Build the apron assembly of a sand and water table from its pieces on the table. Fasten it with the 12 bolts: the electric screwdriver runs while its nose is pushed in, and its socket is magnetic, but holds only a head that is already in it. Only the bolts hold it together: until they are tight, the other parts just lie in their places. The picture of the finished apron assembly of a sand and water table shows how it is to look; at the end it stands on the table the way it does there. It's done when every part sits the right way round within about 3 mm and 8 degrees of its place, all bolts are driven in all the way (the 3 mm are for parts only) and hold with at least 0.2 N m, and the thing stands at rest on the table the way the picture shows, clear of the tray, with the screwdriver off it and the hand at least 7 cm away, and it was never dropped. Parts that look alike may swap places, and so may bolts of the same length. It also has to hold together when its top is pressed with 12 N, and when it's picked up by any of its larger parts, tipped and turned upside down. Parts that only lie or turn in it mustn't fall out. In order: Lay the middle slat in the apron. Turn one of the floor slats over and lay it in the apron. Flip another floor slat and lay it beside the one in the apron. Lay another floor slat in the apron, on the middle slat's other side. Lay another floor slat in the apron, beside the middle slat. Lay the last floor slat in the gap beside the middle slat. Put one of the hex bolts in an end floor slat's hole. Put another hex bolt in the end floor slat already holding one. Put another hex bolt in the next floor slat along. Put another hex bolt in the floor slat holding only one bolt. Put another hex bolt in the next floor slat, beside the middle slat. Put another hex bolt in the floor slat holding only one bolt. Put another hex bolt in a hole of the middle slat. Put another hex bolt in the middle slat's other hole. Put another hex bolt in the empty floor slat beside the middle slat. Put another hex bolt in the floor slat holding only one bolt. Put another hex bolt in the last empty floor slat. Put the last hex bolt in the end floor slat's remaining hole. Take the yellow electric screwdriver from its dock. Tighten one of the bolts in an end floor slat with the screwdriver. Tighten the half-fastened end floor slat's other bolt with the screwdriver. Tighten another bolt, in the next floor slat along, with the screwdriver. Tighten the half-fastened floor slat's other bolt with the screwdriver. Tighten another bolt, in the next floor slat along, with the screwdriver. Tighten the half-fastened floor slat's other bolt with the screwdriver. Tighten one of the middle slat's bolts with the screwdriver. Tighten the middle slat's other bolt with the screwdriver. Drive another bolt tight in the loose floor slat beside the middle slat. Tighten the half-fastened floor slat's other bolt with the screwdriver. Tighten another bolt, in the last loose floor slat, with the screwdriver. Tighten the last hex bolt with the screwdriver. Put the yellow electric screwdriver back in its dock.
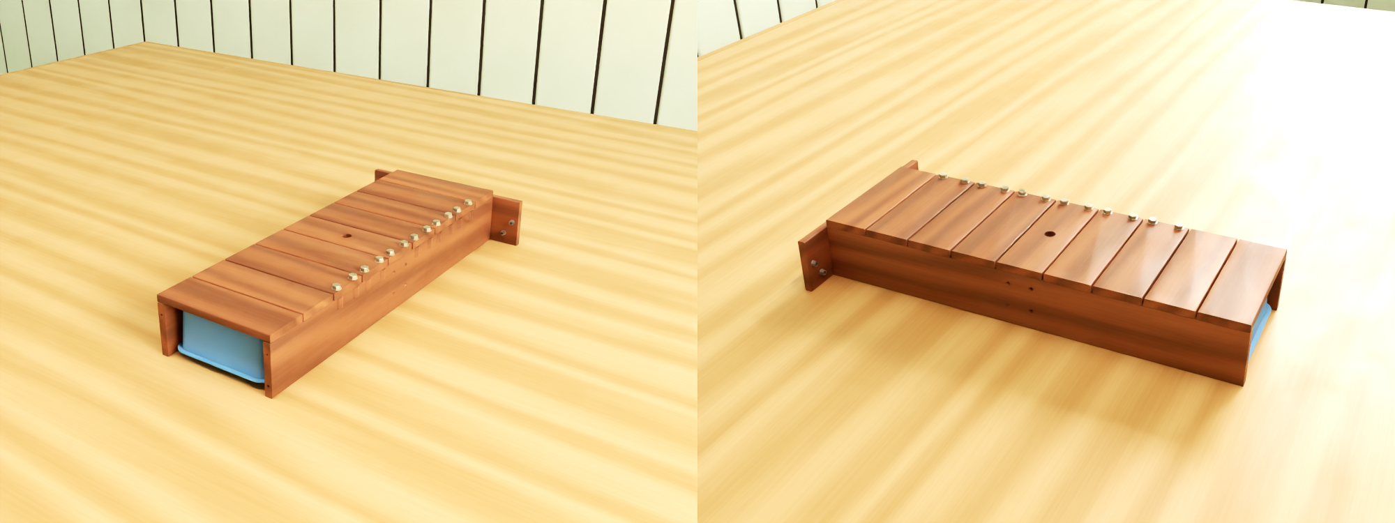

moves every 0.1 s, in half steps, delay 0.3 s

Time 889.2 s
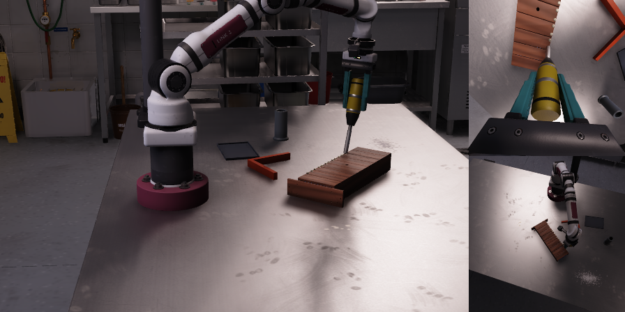C518 R580617712492600497412494547037

R502496500
R500492500
R498486498504500497500
R497482496505500495500
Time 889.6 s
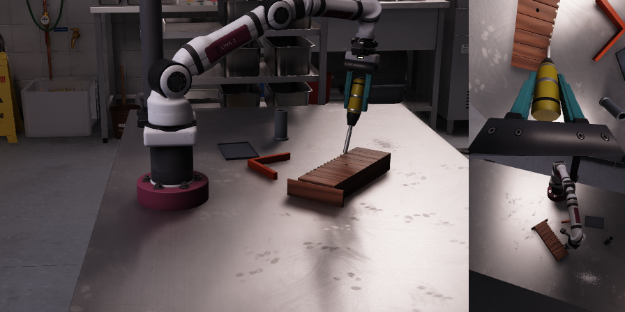C518 R580617714488599492412494547037

R496478493509500494500
R494482493507500494500
R497490496504500497500
hold
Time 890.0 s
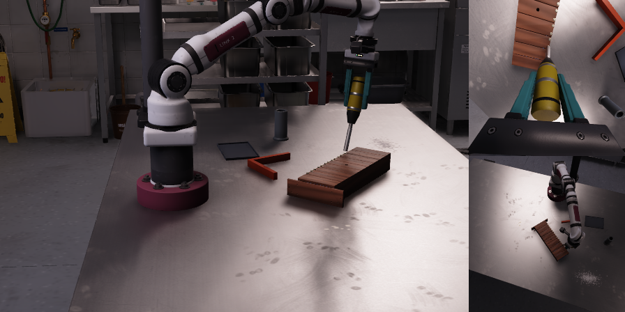C518 R580615713491599494412495547037

hold
hold
hold
hold
